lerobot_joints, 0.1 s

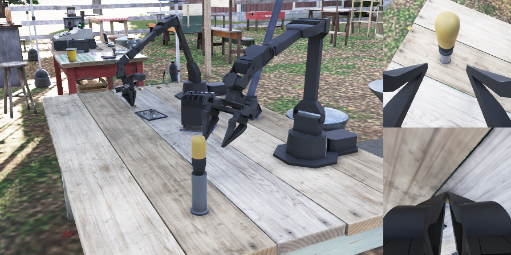R joints 3 20 105 14 65 44, 425 -405 18, -19 21 -96, -75 -66 0, 2. L joints -21 -2 108 1 42 -1, 476 628 175, 50 18 -85, 35 -94 1, 62. Camera 897 1484 525, -36 -88 -31, -92 39 -2
{"right_j1.pos": 3.2, "right_j2.pos": 20.3, "right_j3.pos": 105.3, "right_j4.pos": 13.9, "right_j5.pos": 65.3, "right_j6.pos": 44.4, "right_grip.pos": 2, "left_j1.pos": -21.1, "left_j2.pos": -2.0, "left_j3.pos": 107.9, "left_j4.pos": 1.3, "left_j5.pos": 42.2, "left_j6.pos": -1.4, "left_grip.pos": 94}

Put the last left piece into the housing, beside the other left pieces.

{"right_j1.pos": 3.2, "right_j2.pos": 20.3, "right_j3.pos": 105.0, "right_j4.pos": 13.8, "right_j5.pos": 66.2, "right_j6.pos": 44.5, "right_grip.pos": 0, "left_j1.pos": -21.1, "left_j2.pos": -2.0, "left_j3.pos": 107.9, "left_j4.pos": 1.3, "left_j5.pos": 42.2, "left_j6.pos": -1.4, "left_grip.pos": 94}
